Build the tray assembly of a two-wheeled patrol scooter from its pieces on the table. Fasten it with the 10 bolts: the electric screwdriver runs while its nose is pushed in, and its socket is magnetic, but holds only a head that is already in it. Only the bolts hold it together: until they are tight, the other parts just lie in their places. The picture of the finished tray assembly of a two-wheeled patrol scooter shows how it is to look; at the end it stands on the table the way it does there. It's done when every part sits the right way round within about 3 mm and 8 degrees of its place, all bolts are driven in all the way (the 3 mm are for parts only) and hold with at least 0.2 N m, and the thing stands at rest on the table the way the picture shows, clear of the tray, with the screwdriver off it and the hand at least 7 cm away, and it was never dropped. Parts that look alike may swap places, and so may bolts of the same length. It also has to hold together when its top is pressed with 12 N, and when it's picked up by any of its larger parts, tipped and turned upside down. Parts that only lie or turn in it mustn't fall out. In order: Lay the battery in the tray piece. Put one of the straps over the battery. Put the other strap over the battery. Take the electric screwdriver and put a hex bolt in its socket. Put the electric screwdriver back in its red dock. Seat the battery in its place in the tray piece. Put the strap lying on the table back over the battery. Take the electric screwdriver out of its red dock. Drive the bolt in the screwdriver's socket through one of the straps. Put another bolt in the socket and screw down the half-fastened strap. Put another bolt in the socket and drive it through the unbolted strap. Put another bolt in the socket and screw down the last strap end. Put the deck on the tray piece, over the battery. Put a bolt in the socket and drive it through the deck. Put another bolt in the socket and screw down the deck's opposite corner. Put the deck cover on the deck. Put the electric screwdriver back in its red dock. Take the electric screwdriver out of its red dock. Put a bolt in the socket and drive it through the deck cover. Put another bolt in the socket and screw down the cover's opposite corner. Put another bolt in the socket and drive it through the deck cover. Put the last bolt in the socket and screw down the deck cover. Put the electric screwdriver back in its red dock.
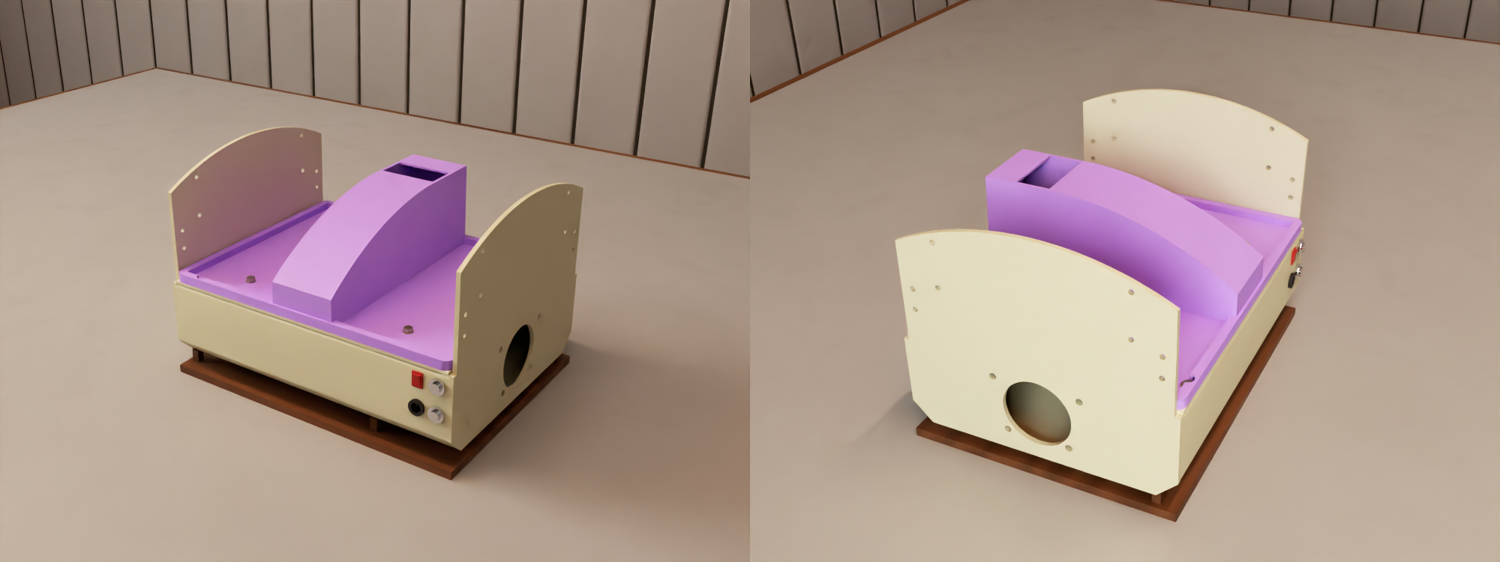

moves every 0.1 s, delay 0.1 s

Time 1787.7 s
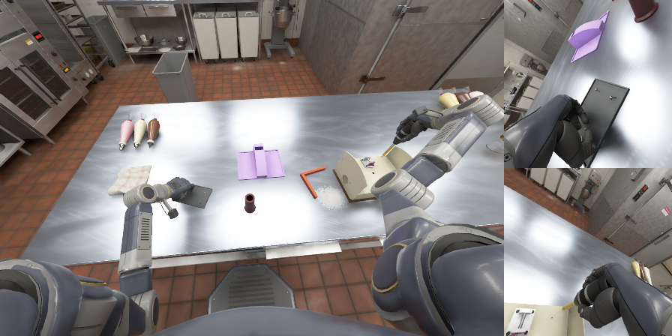C554 R651620375500600507525493597027t515527624i523568625m507569625r490543556l478542551e593597299 L427672335486598514439502421003t517466606i518440607m506457574r490460566l478461559e432635235

hold
Rt503530488
hold
Lt500498501i500502502
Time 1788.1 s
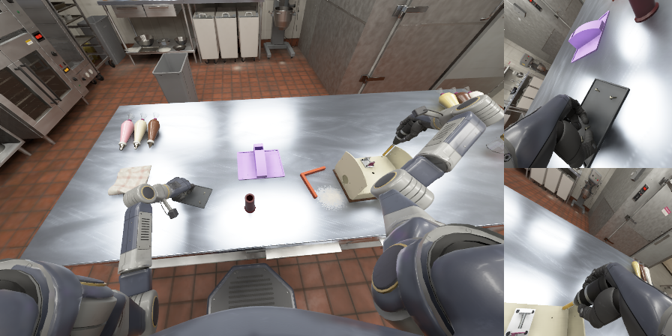C554 R651620375500600507525493597027t515527624i523568625m507569625r490543556l478542551e592596299 L427672335486598514439502421003t517466606i518440607m506457574r490460566l478461559e432635235

Lt500496501i500504501
Rt503530489 Li500504501
Lt500497500i500505500
Li500504501
